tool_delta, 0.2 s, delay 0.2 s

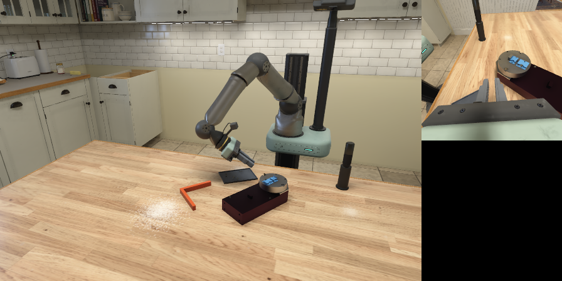R 150 506 984, 80 58 -17, -20 -1 -98, 13. Base. Camera 608, -1 38 92, 100 2 0

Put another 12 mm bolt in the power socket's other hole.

R482487490533473470500
